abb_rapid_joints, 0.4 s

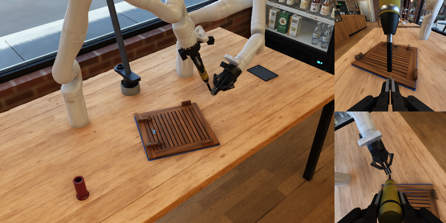R joints 34 25 -13 86 -14 51 -154, 403 119 1038, 2 42 -91, 91 -39 -17, 33. L joints -65 73 -63 118 4 36 104, 402 224 866, 0 -88 -48, -100 0 1, 2. Camera 1337 -752 1770, -64 47 -61, 62 79 -4
T_ROB_R: MoveAbsJ [34.4,24.9,-13.3,86.4,-14.0,51.4,-153.7], vmax, fine, tool0;
T_ROB_R: g_MoveTo 32.9;
T_ROB_L: MoveAbsJ [-65.0,73.2,-63.0,118.3,3.9,36.0,104.2], vmax, fine, tool0;
T_ROB_L: g_MoveTo 2.1;

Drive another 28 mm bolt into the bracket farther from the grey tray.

T_ROB_R: MoveAbsJ [33.8,25.1,-13.7,87.1,-14.9,50.5,-152.9], vmax, fine, tool0;
T_ROB_R: g_MoveTo 23.0;
T_ROB_L: MoveAbsJ [-65.0,73.1,-63.1,118.3,3.8,36.0,104.1], vmax, fine, tool0;
T_ROB_L: g_MoveTo 0.7;
